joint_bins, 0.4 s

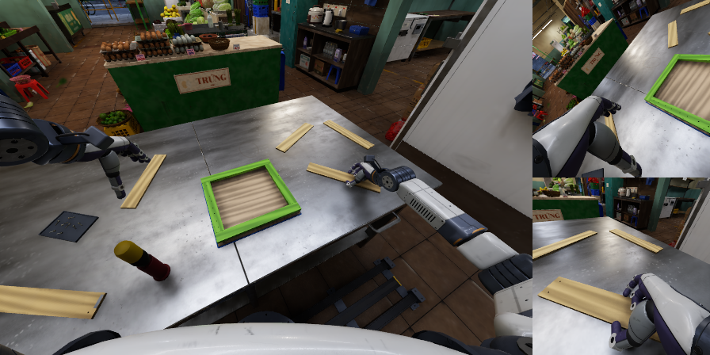R joints 32 53 -40 82 53 -37 56, 651 -355 9, 23 49 -84, 91 -42 0, 32, tips 15 15 111, 16 79 112, 6 45 63, -11 42 56, -22 42 51. L joints 74 87 -55 134 75 -79 48, 429 330 267, 0 0 -100, -100 0 0, 96, tips 15 12 123, 21 -106 124, 4 -106 125, -13 -107 122, -28 -104 102. Torso joints 639. Base. Head 0 48. Camera 129 0 589, 67 0 -74, 0 -100 0

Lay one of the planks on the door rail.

126 133 132 132 144 134 124 43 128 128 128 128 128 128 128 128 128 128 128 128 128 128 128 128 128 128 128 128 128 128 255 128 128 128 128 128 128 128 128 128 128 128 128 128 128 128 128 128 128 128 128 128
